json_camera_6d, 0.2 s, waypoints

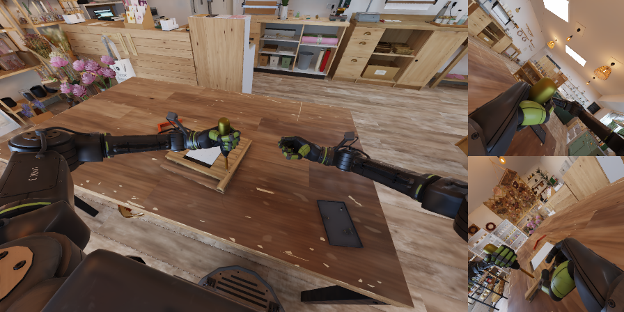R 164 -19 567, -96 26 -8, -25 -71 66, 5, tips 17 33 106, 18 62 108, 6 44 74, -10 40 66, -21 39 60. L 14 -34 460, 69 47 -54, -70 63 -35, 0, tips 36 -66 101, 20 -35 72, 5 -33 72, -9 -29 69, -21 -28 67. Base. Head 17 47. Camera 535, 0 -68 -73
{"right": {"position": [0.164, -0.019, 0.567], "rotation": [-0.115, -0.653, -0.749, -0.250, -0.710, 0.658], "gripper": 0.005, "thumb": [0.017, 0.033, 0.106], "index": [0.018, 0.062, 0.108], "middle": [0.006, 0.044, 0.074], "ring": [-0.010, 0.040, 0.066], "little": [-0.021, 0.039, 0.060]}, "left": {"position": [0.014, -0.034, 0.460], "rotation": [-0.174, -0.620, -0.765, -0.698, 0.625, -0.348], "gripper": 0.000, "thumb": [0.036, -0.066, 0.101], "index": [0.020, -0.035, 0.072], "middle": [0.005, -0.033, 0.072], "ring": [-0.009, -0.029, 0.069], "little": [-0.021, -0.028, 0.067]}, "base": [0.000, 0.000, 0.000], "head": [0.294, 0.816]}

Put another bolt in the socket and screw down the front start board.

{"right": {"position": [0.163, -0.019, 0.567], "rotation": [-0.115, -0.653, -0.749, -0.250, -0.710, 0.658], "gripper": 0.005, "thumb": [0.017, 0.033, 0.106], "index": [0.018, 0.061, 0.108], "middle": [0.007, 0.044, 0.074], "ring": [-0.010, 0.040, 0.066], "little": [-0.021, 0.039, 0.060]}, "left": {"position": [0.014, -0.031, 0.462], "rotation": [-0.169, -0.616, -0.769, -0.699, 0.625, -0.347], "gripper": 0.000, "thumb": [0.033, -0.071, 0.099], "index": [0.022, -0.043, 0.055], "middle": [0.005, -0.044, 0.055], "ring": [-0.010, -0.042, 0.050], "little": [-0.022, -0.039, 0.047]}, "base": [0.000, 0.000, 0.000], "head": [0.292, 0.816]}
